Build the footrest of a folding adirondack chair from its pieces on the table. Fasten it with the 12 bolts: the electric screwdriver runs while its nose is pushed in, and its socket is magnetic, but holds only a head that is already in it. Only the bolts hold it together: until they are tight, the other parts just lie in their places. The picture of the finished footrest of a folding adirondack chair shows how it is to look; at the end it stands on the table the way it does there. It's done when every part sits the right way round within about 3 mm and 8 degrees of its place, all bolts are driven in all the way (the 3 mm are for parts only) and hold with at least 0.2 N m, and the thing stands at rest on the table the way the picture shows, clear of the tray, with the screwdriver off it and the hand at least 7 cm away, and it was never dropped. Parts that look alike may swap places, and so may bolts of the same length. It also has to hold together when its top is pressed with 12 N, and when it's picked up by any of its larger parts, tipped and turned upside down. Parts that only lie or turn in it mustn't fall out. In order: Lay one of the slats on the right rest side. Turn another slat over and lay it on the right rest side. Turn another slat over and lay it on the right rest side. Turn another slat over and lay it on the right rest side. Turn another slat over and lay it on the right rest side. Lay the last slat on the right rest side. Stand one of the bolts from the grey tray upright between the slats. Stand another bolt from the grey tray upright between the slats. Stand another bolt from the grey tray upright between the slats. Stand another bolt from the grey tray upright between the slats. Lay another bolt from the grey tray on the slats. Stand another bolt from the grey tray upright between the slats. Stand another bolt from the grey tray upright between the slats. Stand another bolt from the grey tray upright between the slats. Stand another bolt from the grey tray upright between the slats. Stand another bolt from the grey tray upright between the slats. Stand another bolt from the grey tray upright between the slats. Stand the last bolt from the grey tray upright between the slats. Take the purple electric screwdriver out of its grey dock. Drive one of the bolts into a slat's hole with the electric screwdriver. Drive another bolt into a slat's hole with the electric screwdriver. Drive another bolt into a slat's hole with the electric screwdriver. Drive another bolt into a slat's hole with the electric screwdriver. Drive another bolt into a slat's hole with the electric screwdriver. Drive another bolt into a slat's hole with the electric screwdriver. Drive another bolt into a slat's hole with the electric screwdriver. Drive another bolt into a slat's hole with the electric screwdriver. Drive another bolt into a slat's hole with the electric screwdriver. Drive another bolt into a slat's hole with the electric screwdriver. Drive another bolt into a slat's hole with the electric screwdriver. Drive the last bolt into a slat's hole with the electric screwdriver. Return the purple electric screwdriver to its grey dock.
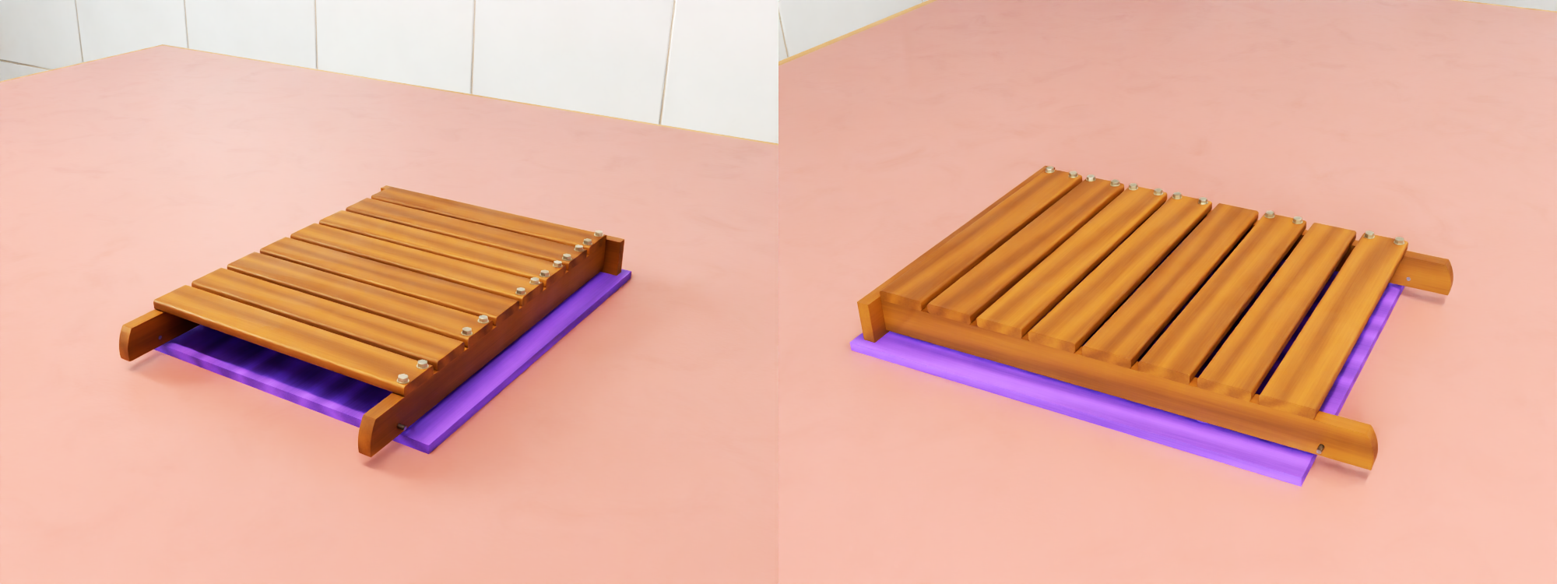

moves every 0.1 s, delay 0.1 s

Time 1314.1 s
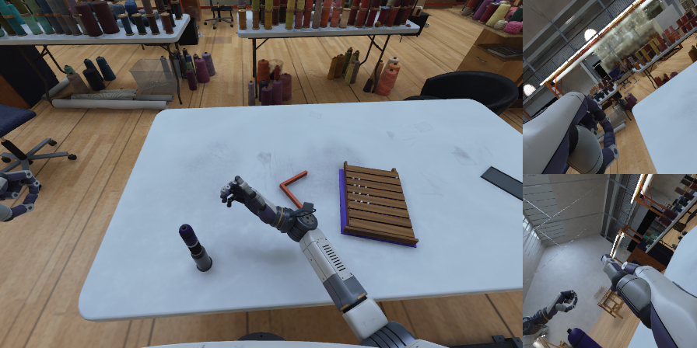C549 R476622323413475456461478589000t564596580i523580605m505584611r487578606l469568591e560637250 L380597316500582557500557418000t518459606i520448607m507455562r490457556l478458551e390612198 E500549

B499528514
B499522512
B500517509
B500512506
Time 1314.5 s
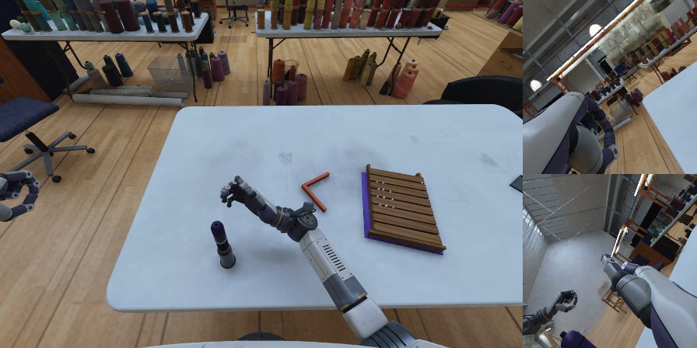C549 R476622323413476456461478589000t564596580i523580605m505584611r487578606l469568591e562637250 L380597316500582557500557418000t518459606i520448607m507455562r490457556l478458551e391612198 E500549

B500507503
hold
hold
hold
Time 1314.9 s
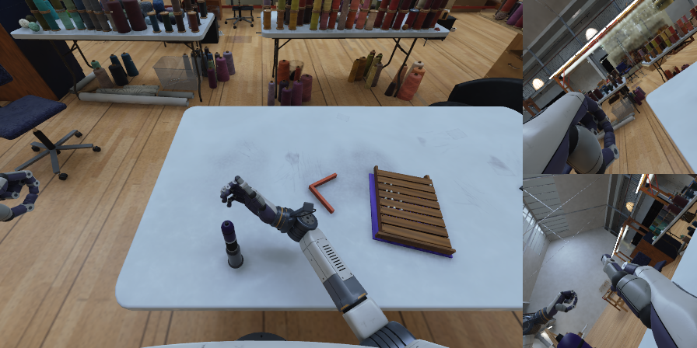C549 R476622323413475456461478589000t564596580i523580605m505584611r487578606l469568591e562637250 L380597316500582557500557418000t518459606i520448607m507455562r490457556l478458551e392612198 E500549

hold
hold
hold
hold
